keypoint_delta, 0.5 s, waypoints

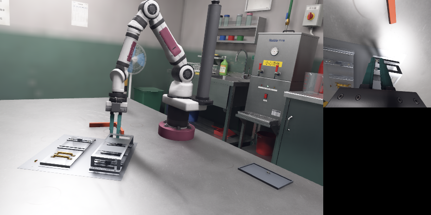R -154 348 937, 2 98 -21, 100 0 7, 13. Camera 376, 2 22 98, 100 -10 0

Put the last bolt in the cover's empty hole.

R509457491495500502495500497
